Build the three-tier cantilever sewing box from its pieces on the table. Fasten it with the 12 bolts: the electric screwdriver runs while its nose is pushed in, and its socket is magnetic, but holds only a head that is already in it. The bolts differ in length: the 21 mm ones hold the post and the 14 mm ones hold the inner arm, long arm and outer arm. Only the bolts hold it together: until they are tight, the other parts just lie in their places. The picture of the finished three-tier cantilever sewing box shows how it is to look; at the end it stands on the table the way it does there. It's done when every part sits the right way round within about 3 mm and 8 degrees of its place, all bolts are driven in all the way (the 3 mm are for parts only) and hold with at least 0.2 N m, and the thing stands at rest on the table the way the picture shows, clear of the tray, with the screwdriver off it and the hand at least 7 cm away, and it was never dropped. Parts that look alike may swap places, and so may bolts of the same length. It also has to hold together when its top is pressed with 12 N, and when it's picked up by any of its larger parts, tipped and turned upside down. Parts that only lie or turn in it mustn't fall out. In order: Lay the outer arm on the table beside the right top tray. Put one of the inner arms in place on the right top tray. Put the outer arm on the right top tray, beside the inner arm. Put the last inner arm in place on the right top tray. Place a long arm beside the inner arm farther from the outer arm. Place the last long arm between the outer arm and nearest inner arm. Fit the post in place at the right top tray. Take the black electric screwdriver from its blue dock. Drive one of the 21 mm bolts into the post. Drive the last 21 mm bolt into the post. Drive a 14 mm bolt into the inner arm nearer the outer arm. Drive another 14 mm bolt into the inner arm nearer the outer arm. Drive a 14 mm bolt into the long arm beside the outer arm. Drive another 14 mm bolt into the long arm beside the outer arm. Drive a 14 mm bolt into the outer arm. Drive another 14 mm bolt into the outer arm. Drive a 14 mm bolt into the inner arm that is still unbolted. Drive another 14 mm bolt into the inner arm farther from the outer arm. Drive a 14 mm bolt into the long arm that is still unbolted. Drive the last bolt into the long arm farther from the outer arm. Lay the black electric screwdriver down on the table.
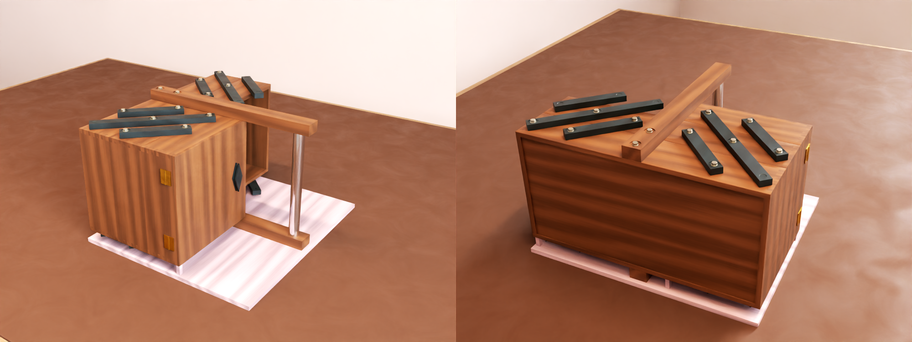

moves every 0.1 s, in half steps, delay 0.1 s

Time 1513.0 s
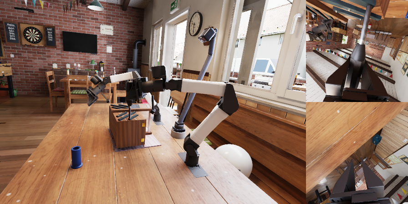C514 R382588555439562451526457413022 L467548451407525526474505403034

R552528662549500493500 L495476508
R561526657547498491500
R567526653545496488500 L493482507503502508500
R575534652544494484500
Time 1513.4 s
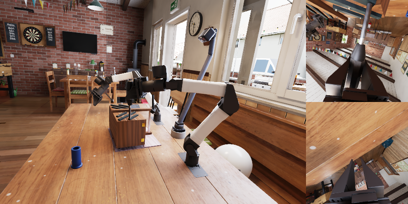C514 R386594577440572465523474406022 L467547451406523526475505403034

R583556651540492478500
R587564651539490474500
R582550649539490476500
R580536647537488476500
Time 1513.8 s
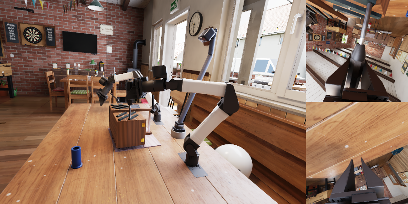C514 R394599599445580478521488403022 L467547451406523526475505403034

R586530641535488475500
R597526640533486473500
R603522637533486471500
R611518634529484469500 L493482507
